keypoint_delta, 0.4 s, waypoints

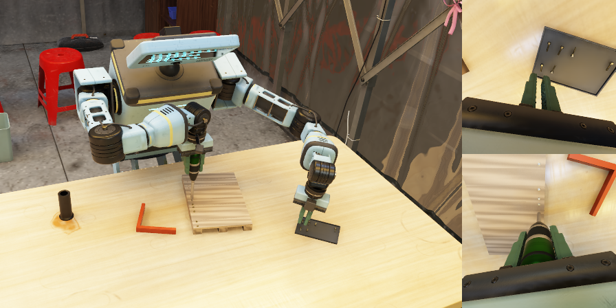R -44 983 1432, 0 100 0, -91 0 -42, 38. L 342 1097 1335, -12 99 3, 96 12 -24, 10. Base. Camera 1150, 5 54 84, 100 -9 0

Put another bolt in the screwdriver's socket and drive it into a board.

R500505500466500485534500517 L499524500504501500495500499
